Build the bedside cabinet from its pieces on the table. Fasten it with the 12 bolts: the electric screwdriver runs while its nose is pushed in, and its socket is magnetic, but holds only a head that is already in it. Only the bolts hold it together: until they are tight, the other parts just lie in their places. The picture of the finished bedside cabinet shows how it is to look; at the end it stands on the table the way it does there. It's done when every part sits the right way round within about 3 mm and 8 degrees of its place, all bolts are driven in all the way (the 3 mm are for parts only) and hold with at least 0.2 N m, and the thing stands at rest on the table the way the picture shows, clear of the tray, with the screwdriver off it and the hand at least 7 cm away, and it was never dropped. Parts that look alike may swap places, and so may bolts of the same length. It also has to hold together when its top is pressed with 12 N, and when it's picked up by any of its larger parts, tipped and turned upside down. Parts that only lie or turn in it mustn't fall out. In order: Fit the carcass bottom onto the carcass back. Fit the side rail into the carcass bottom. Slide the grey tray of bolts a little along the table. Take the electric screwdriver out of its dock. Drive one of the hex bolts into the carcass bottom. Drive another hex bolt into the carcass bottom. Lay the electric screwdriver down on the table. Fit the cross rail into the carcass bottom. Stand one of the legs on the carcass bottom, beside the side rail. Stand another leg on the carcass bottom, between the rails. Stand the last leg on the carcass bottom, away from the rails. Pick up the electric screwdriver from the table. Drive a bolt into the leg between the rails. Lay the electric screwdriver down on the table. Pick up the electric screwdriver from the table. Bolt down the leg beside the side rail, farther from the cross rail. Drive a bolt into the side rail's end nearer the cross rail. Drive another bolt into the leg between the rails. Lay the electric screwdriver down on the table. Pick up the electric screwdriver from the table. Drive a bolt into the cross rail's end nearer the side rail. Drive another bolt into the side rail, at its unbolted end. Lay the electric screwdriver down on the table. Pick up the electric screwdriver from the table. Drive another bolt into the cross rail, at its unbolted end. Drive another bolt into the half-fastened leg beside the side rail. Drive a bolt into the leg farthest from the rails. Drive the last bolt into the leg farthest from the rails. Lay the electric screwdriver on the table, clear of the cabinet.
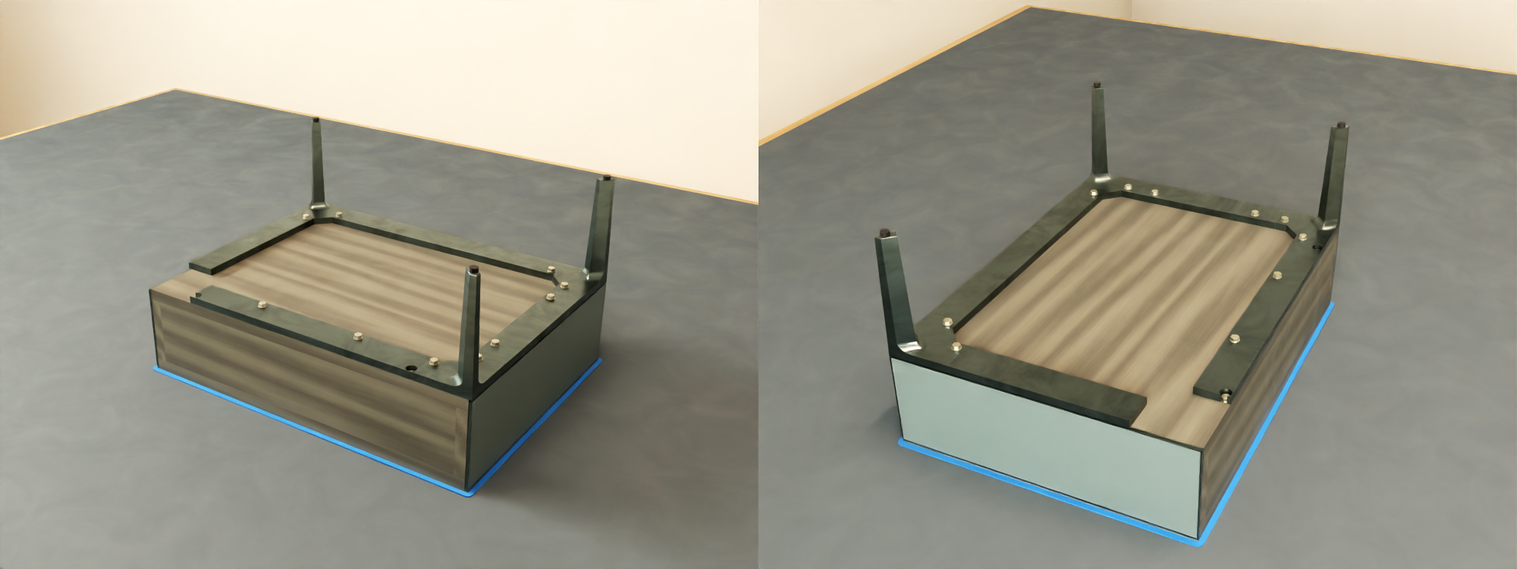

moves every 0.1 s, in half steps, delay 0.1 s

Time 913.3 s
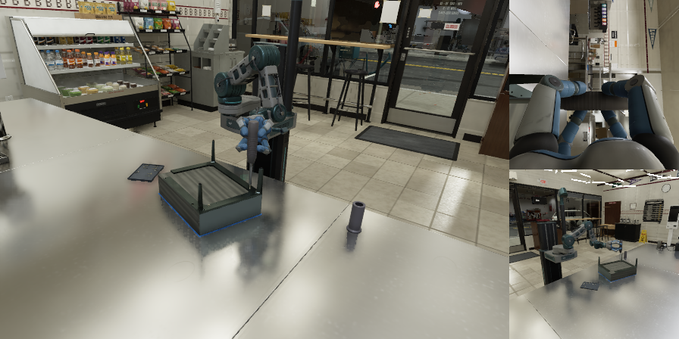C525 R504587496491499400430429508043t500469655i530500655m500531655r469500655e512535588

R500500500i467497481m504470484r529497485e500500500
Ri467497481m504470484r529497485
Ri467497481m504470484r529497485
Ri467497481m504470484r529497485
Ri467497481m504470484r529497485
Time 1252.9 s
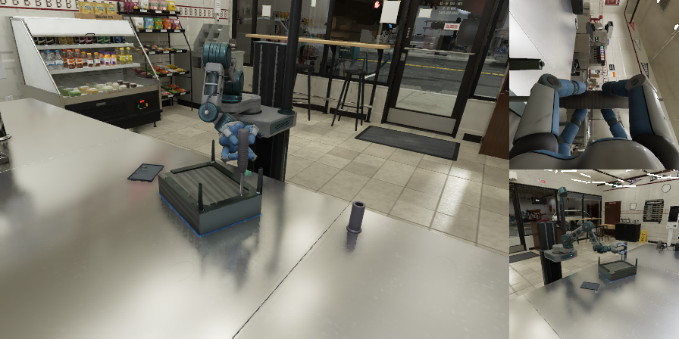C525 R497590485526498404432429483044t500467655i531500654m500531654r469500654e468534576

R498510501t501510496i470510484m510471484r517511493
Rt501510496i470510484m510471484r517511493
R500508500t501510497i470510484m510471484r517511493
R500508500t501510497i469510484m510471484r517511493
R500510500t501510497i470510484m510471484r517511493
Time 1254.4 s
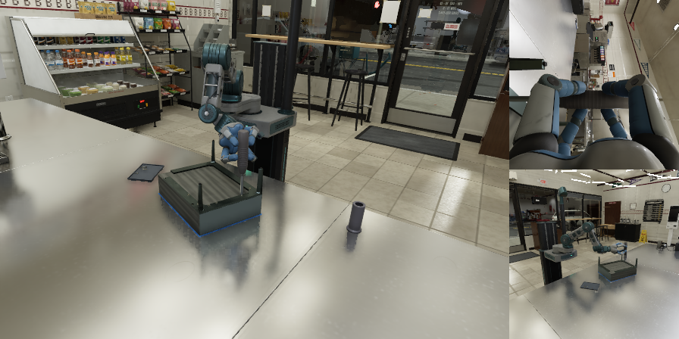C525 R497591485526498404432429483044t500467655i531500654m500531654r469500654e468535575

Rt501510497i469510484m510470484r517511493
Rt501510497i469510484m510470484r517511493
R500510500t501510497i470510484m510470484r517511493
Rt501510496i470510484m510471484r517511493
Rt501510496i470510484m510470484r517511493
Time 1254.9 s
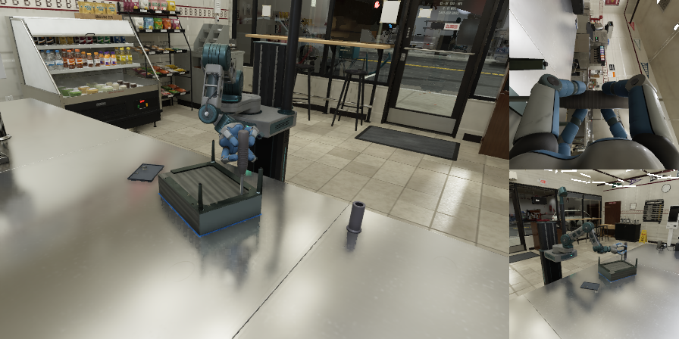C525 R497591485526498404432429483044t500467655i531500654m500531654r469500654e468535575

Rt501510496i469510483m510470483r517511493
Rt501510497i469510484m510470484r517511493
Rt501510496i470510484m510471484r517511493
R500510500t501510496i470510484m510471484r517511493
Rt501510496i470510484m510470484r517511493
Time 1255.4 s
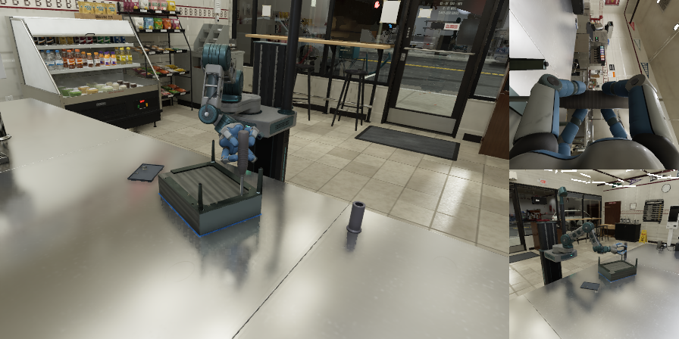C525 R497591485526498404432429483044t500467655i531500654m500531654r469500654e468535575

Rt501510497i469510484m510470484r517511493
Rt501510497i469510484m510470484r517511493
Rt501510497i470510484m510470484r517511493
Rt501510496i470510484m510470484r517511493
R500510500t501510496i470510484m510470484r517511493
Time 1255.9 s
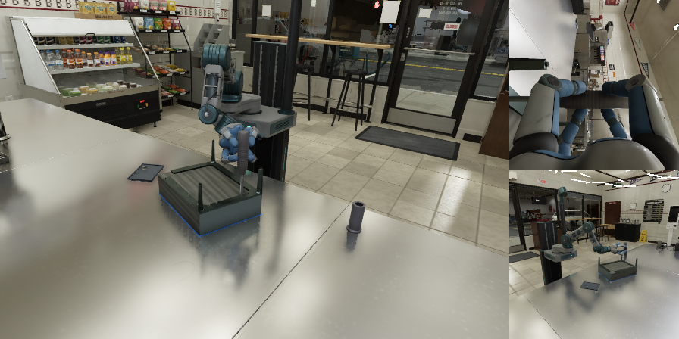C525 R497592485526498404432429483044t500467655i531500654m500531654r469500654e468535575

Rt501510496i470510484m510470484r517511493
Rt501510496i469510483m510470484r517511493
Rt501510496i469510483m510471484r517511493
Rt501510497i470510484m510471484r517511493
Rt501510497i470510484m510471484r517511493
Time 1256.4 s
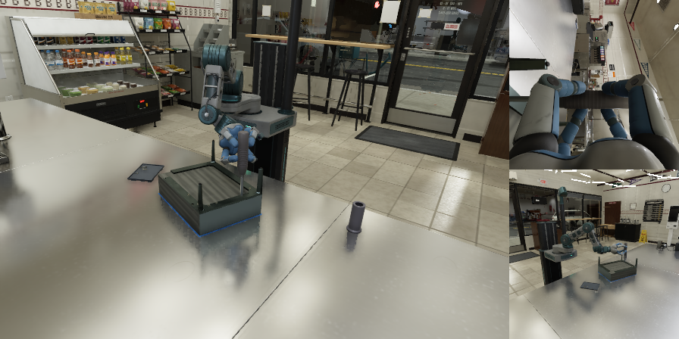C525 R497592485526498404432429483044t500467655i531500654m500531654r469500654e468536575

R500510500t501510497i469510484m510470484r517511493
Rt501510496i469510483m510470483r517511493
Rt501510496i469510483m510470483r517511493
Rt501510496i471510484m510470483r518511492
Rt501510497i471510485m510470484r517511493
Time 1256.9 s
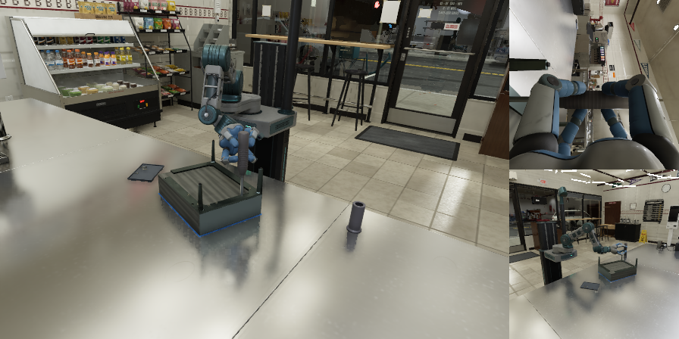C525 R497592485527498404432429482044t500468654i531500654m500531655r469500654e468536575

R500510500t501510497i471510485m510470484r517511493
Rt501510497i470510485m510470484r517511493
Rt501510496i470510483m510470483r517511492
Rt501510496i469510483m510470483r517511492
R500510500t501510496i469510483m510469483r517511492
Rt501510497i470510484m510470484r517511493
Rt501510497i470510484m510470484r517511493
Rt501510497i470510484m510470484r517511493
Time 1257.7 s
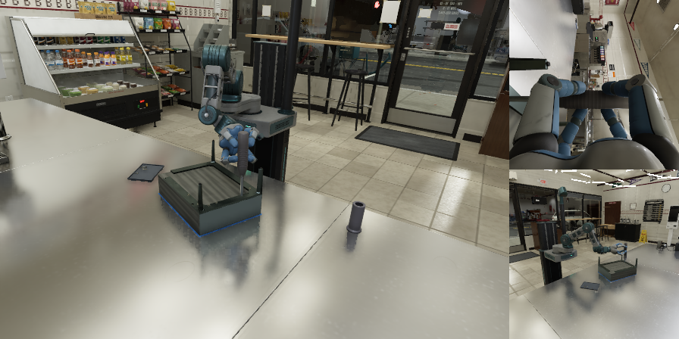C525 R497592485526498404432429483045t500467655i531500654m500531654r469500654e468536575

Rt501510496i469510483m510469483r517511493
Rt501510496i469510483m510470483r517511493
Rt501510497i470510484m510470484r517511493
Rt501510497i470510484m510470484r517511493
Rt501510497i469510484m510470484r517511493
Rt501510496i469510483m510469483r517511493
Rt501510496i469510483m510470483r517511492
Rt501510497i470510484m510470484r517511493
Rt501510497i470510484m510470484r517511493
Rt501510496i469510483m510470483r517511492e502494521
Rt501510496i469510483m510469483r517511493
R497510504t501510496i469510483m510468482r517511493
Rt501510496i470510484m510470484r517511493
Rt501510496i470510484m510470484r517511493
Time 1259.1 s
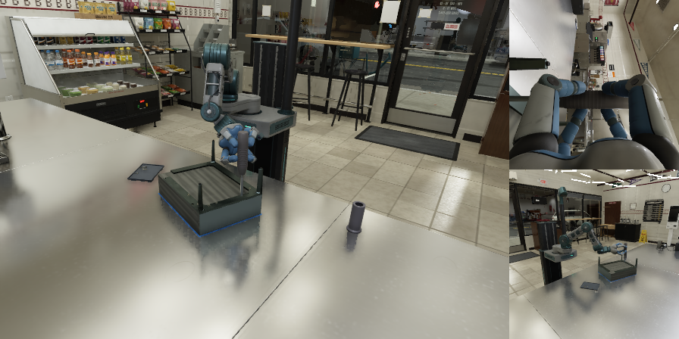C525 R497592485526498404432429483044t500467655i531500654m500531654r469500654e468535578

Rt501510497i470510484m510470484r517511493
Rt501510497i469510484m510470484r517511493
Rt501510496i469510483m510470483r517511492
Rt501510496i470510484m510469483r517511493
Rt501510497i470510484m510470484r517511493
Rt501510497i470510484m510470484r517511493
Rt501510496i469510483m510470483r517511492
Rt501510496i469510483m510470483r517511493
Rt501510497i470510484m510470484r517511493
Rt501510497i470510484m510470484r517511493
Rt501510497i470510484m510470484r517511493
Rt501510496i469510483m510470483r517511493
Rt501510496i469510483m510470483r517511493
Rt501510497i470510484m510470484r517511493
Rt501510496i470510484m510470484r517511493
Rt501510497i469510484m510470484r517511493
Rt501510496i469510483m510470483r517511493
Rt501510497i469510484m510470484r517511493
Rt501510496i470510484m510470484r517511493
Rt501510496i470510484m510470484r517511493
Rt501510496i470510483m510470483r517511492
Rt501510496i469510483m510470483r517511492
Rt501510497i469510484m510470484r517511493
Rt501510496i470510484m510470484r517511493
Rt501510496i470510484m510470484r517511493
Rt501510497i470510484m510470484r517511493
Rt501510497i469510484m510470484r517511493
Rt501510497i469510484m510470484r517511493
Rt501510496i470510484m510470483r517511493
Rt501510496i470510483m510470483r517511493
Rt501510496i469510483m510470483r517511493
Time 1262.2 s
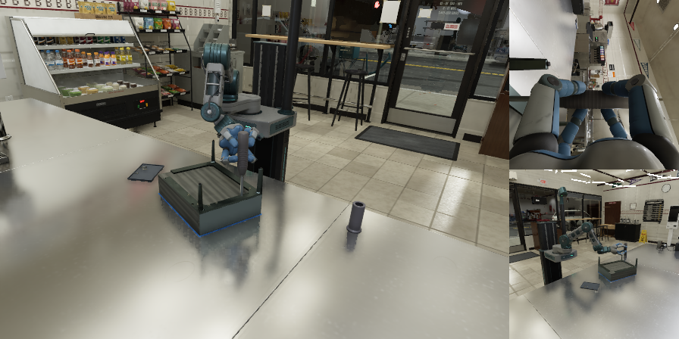C525 R497592485526498404432429483045t500467655i531500654m500531654r469500654e468535578

Rt501510496i469510483m510470483r517511493
Rt501510497i469510484m510470484r517511493
Rt501510497i470510484m510470484r517511493
Rt501510497i470510484m510470484r517511493
Rt501510496i469510483m510470483r517511493
Rt501510496i469510483m510470483r517511493
Rt501510496i469510483m510470483r517511493
Rt501510496i470510484m510470484r517511493
Rt501510496i470510484m510470484r517511493
Rt501510497i469510484m510470484r517511493
R500510500t501510496i469510483m510470483r517511493
R500508500t501510496i469510483m510470483r517511493
R500506500t501510496i470510484m510470483r517511493
R499502498t501510497i470510484m510470484r517511493
R499496498t501510497i470510484m510470484r517511493
R500490500t501510497i470510484m510470484r517511493
R501486502501500502500t501510496i470510484m510470484r517511493
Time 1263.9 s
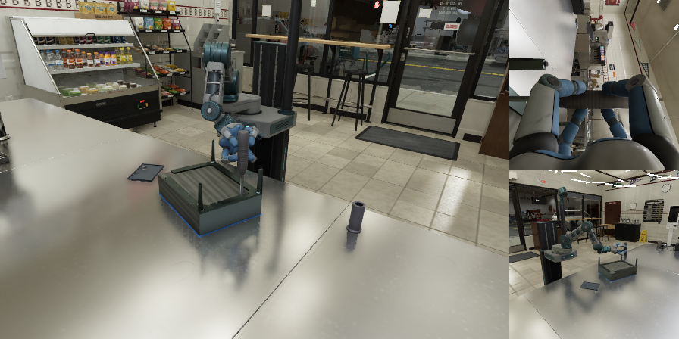C525 R497591485526499404432429482045t500467655i531500654m500531654r469500654e468533579

R501478502t501510496i470510484m510471484r517511493
R504470504504500504500t501510496i470510484m510471484r517511493
R513470509513500509500t501510496i470510484m510471484r517511493
R525466514521498516500t501510496i470510484m510471484r517511493
R534466519531496522500t501510496i470510484m510471484r517511493
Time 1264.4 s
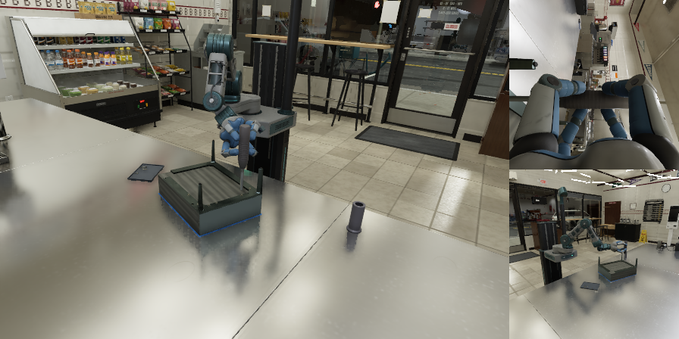C525 R499585486527507404436427477045t500467655i531500654m500531654r469500654e474520585

R537472524540496527500t501510496i470510484m510471484r517511493
R543484528546496531500t501510496i470510484m510471484r517511493
R544498530550496533500t501510496i470510484m510471484r517511493
R544512530551494535500t501510496i470510484m510471484r517511492
R544528530550492533500t501510496i470510484m510471484r517511492
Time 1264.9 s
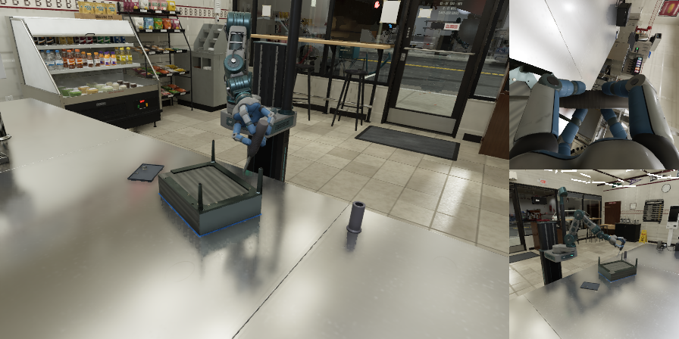C525 R510583493524550417457429445044t500467655i531500654m500531654r469500654e491506604

R547542528550490529500t501510496i470510484m510471484r517511492
R548556525549488527500t501510496i470510484m510471484r517511493
R546568522546486526500t501510496i470510484m510471484r517511493
R544578521545486522500t501510496i470510484m510471484r517511493
R539582521541486520500t501510497i470510484m510470484r517511493
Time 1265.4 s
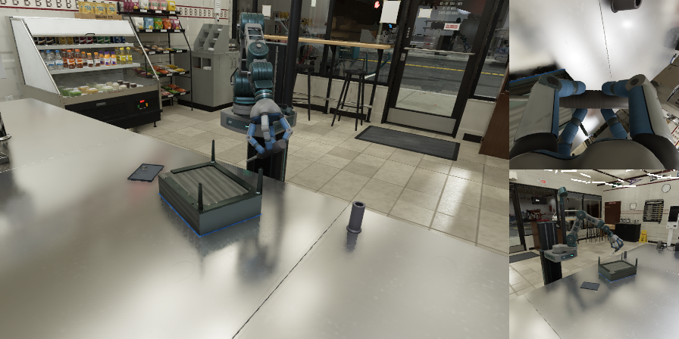C525 R522598500514585450481453414044t500467655i531500654m500531654r469500654e502510594

R536586518538486517500t501510497i470510484m510470484r517511493
R534588514535486516500t501510496i470510484m510471484r517511493
R529592514533488513500t501510496i470510484m510471484r517511493
R523594515530490512500t501510496i470510484m510471484r517511493
R521590514525492510500t501510496i470510484m510470484r517511493
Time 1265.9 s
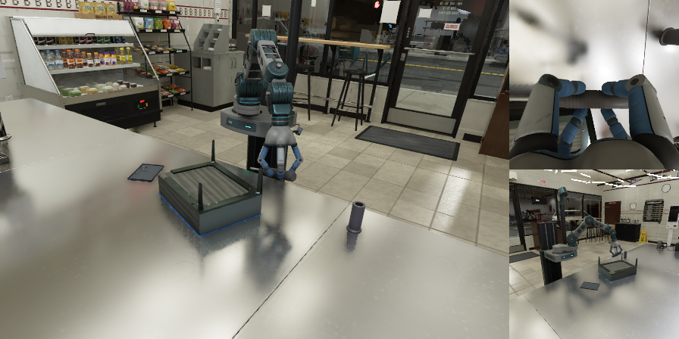C525 R530620505506598480495481402044t500467655i531500654m500531654r469500654e510523580

R521582510520492508500t501510496i470510484m510470484r517511493
R517568507513494505500t501510496i470510484m510470484r517511493
R510552506510496502500t501510496i470510484m510471484r517511493
R505534506505498502500t501510496i470510484m510471484r517511493
R503520505t501510496i470510484m510470484r517511493
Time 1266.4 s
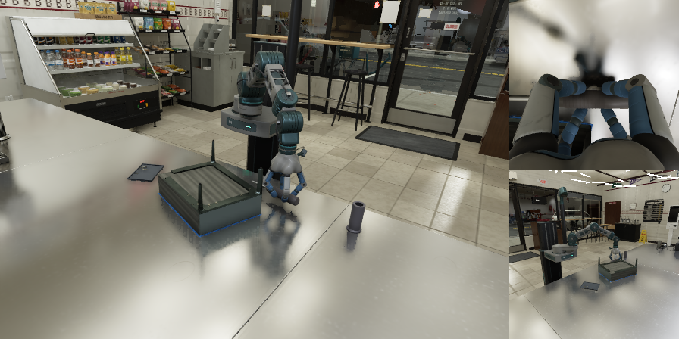C525 R535642508501600499502499400044t500467655i531500654m500531654r469500654e517541569

R502508504t501510497i470510484m510470484r517511493
Rt501510496i470510484m510470484r517511493
R500498500t501510496i470510484m510471484r517511493
Rt501510496i470510484m510471484r517511493
Rt501510496i470510484m510470484r517511493
Rt501510496i470510484m510470484r517511493
Rt501510496i470510484m510471484r517511492
Rt501510496i470510484m510471484r517511492
Rt501510496i470510484m510471484r517511493
Rt501510496i470510484m510470484r517511493
Rt501510496i470510484m510470484r517511493
R498500501t501510496i470510484m510471484r517511493
R498502501502502499500t501510496i470510484m510471484r517511492
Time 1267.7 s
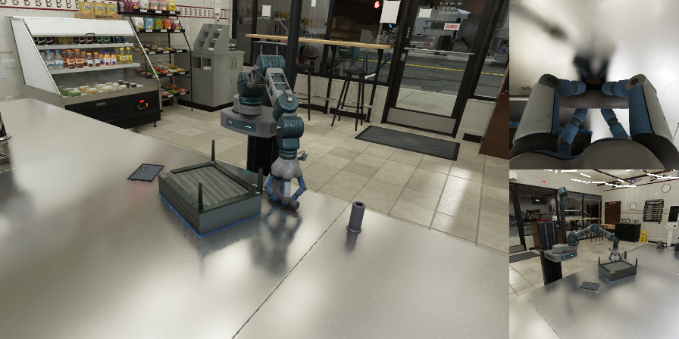C525 R535644509501600499502499400044t500467655i531500654m500531654r469500654e518542569

R500502500t501510496i470510484m510471484r517511492
R500502500t501510496i470510484m510470484r517511493
R501502502t501510496i470510484m510470484r517511493
R501502502t501510497i470510484m510470484r517511493
R500498500t501510497i470510484m510470484r517511493
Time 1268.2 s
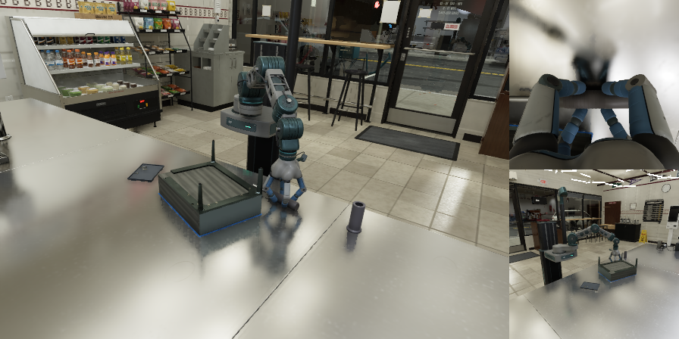C525 R535645509501600500502500400044t500468655i531500654m500531654r469500654e518543569

Rt501510497i470510484m510470484r517511493
Rt501510496i470510484m510470484r517511493
Rt501510496i470510484m510471484r517511493
Rt501510496i470510484m510471484r517511493
Rt501510496i470510484m510470484r517511493
Rt501510496i470510484m510470484r517511493
R501500502497500499500t501507498i479503491m503479491r511504496
Rt500502499i495502498m502495498r503502499
R501500502497500499500t500498500i502500500m500502500r498500500
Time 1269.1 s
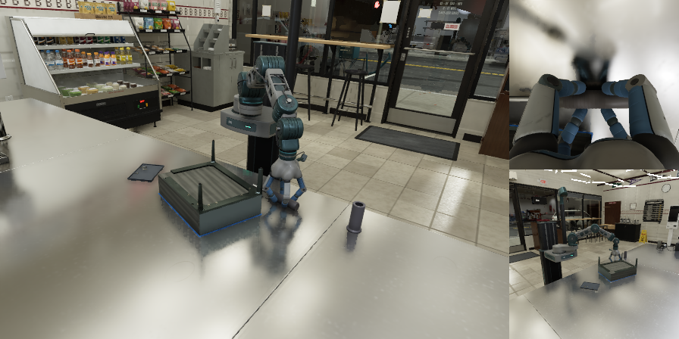C525 R535645509501600499502499400045t500467655i532500655m500531655r469500654e518542569

Rt500496500i503500500m500503500r496500500
Rt500491501i508500501m500509501r491500501
Rt500485502i516500502m500516502r484500502
Ri517500502m500518502r484500502
Ri510500502m500510502r490500502
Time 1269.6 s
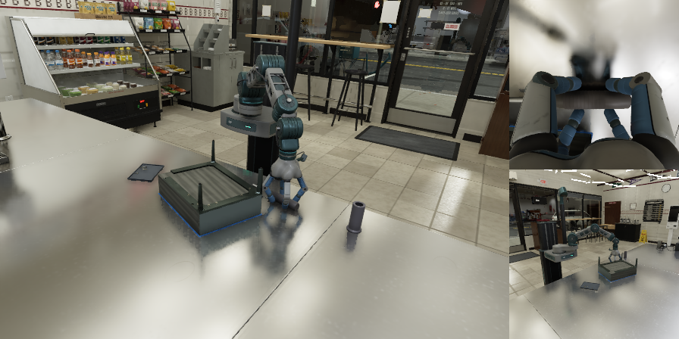C525 R535645509501600498502498400075t500452657i546500657m500546656r454500656e518542569

Rt500498501i503500501m500503501r496500501
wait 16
Rt500502500i497500500m500497500r503500500
R499498503501500502500t500508498i488500498m500488498r512500498
Rt500515496i478500494m500478494r522500495
R499498503503500501500t500517496i475500493m500475493r524500494
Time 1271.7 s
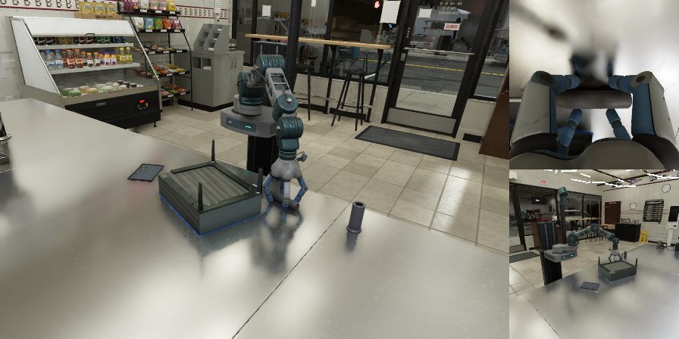C525 R535645509501600498502498400068t500456657i543500657m500543657r457500656e518542569

Rt500495502i508500502m500508502r493500502
Ri515500504m500516504r484500504
Rt500487503i517500504m500518504r482500504
Rt500496500i507500501m500507501r493500501
Ri501500500m500501500r499500500
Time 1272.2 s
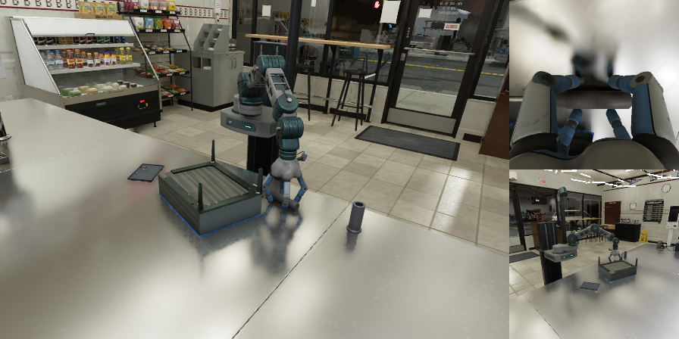C525 R535645509501600500502500400076t500453658i548500658m500548658r452500658e518542569

Rt500501500m500498500
Rm500498500
R499502498r501500500
R499504498
R498504501
R498504501
R500504500
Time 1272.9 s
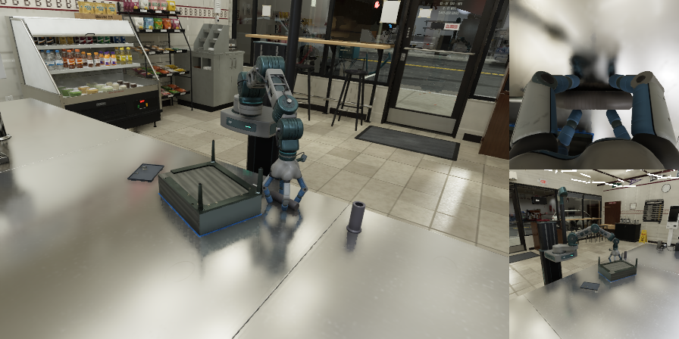C525 R535646509501600500502500400074t500453658i547500658m500547658r453500658e518542569

R500504500
R500500500
hold
hold
hold
Rr501500500
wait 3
R501498502501500502500
R501496502
R500496500
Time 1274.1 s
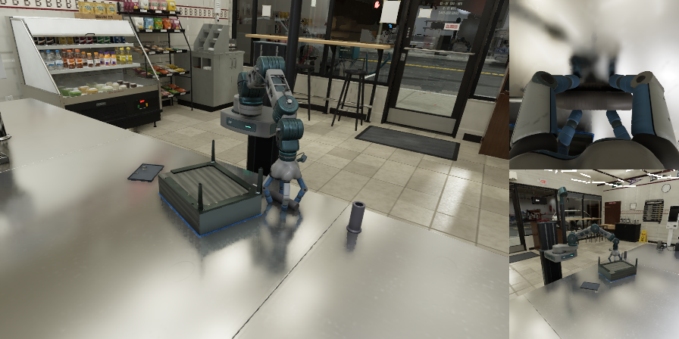C525 R535646509500600500502500400074t500453658i547500658m500547658r454500658e518543569

hold
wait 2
Rt500503500i497500500m500497500r503500500
Rt500505500i494500500m500494500r505500500
Rt500505500r505500500
Rt500505500i494500500m500494500r505500500
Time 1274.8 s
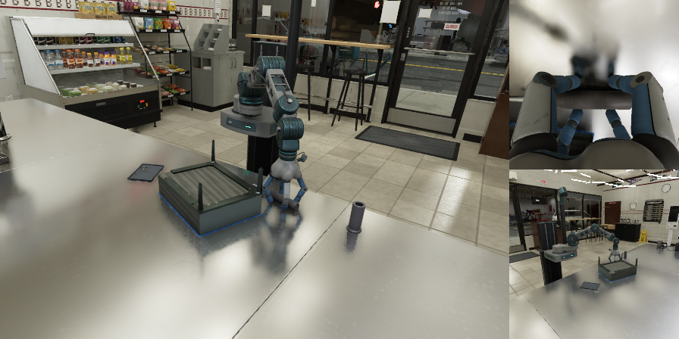C525 R535645509500600500502500400069t500456658i545500658m500544658r456500658e518543569

Rt500502499i497500499m500497499r502500499
Rt500508498i487500497m500487497r512500497
Rt500515495i478500492m500478492r522500492
Rt500516495i476500491m500476491r525500491
R500498500t500497501i502500501m500502501r497500502
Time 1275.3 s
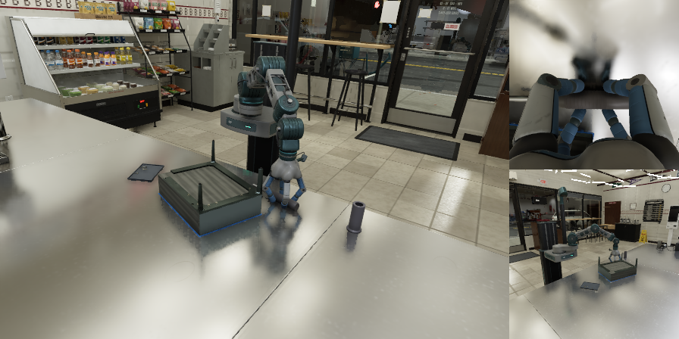C525 R535645509500600500502500400048t500466656i533500656m500533656r468500655e518543569

Rt500506499i487500496m500487496r511500497
Rt500517494i473500488m500472488r526500489
Rt500524490i463500481m500463480r536500481
hold
Ri465500481
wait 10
Rt500521490r534500481
hold
hold
hold
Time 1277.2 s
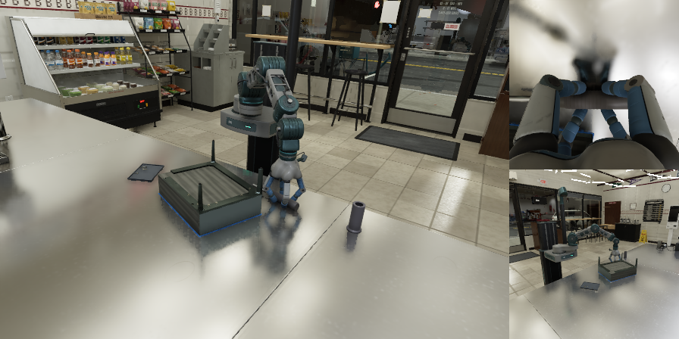C525 R535645509500600500502500400044t500468655i531500656m500531656r469500656e518543569

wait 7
R500496500
R500486500
R501472502
R496450506500498500500
R490432507r534501480
R480416510500498500500
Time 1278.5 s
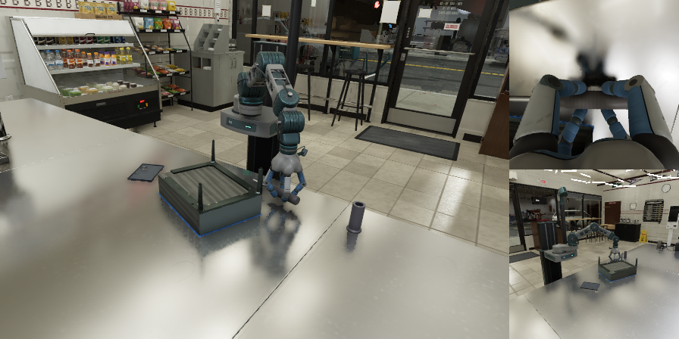C525 R535638510500600500502500400044t500468655i531500656m500531656r469500656e518539570

R470410512501496497500r534501480
R456412515501492497500i465501481
R444416519500490496500i465501481
R437420522502488495500i465501481
R430424526501488493500i465501481
